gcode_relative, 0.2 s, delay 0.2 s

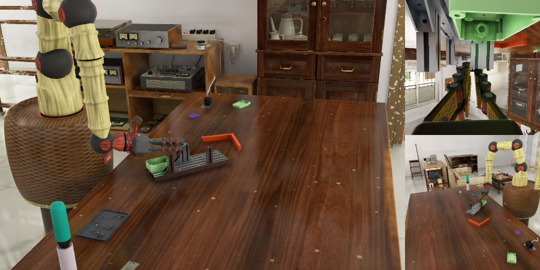R 500 -24 103, 70 66 -26, -70 71 -6, 6. Base. Camera 1052 -1520 809, -27 88 -39, 96 27 -4

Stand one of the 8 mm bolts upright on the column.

G91 G1 X0.2 Y0.5 Z0.1 A-0.1 B0.2 C-0.1 S12.0
